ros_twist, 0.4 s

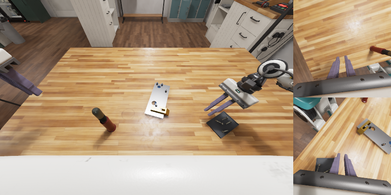R 369 -318 83, -15 41 -90, 93 36 1, 17. L 380 442 232, 0 0 -100, -14 -99 0, 20. Base. Head 0 55. Camera 142 0 531, 57 0 -82, 0 -100 0

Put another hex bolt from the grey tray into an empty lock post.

right_twist: {linear: {x: -0.034, y: -0.221, z: -0.039}, angular: {x: 0.40, y: 0.18, z: 0.08}}
right_gripper: {position: 0.027}
left_twist: {linear: {x: 0.000, y: 0.000, z: 0.000}, angular: {x: 0.00, y: 0.00, z: 0.00}}
left_gripper: {position: 0.020}
cmd_vel: {linear: {x: 0.000, y: 0.000}, angular: {z: 0.000}}
head: {pan: 0.00, tilt: 0.00}
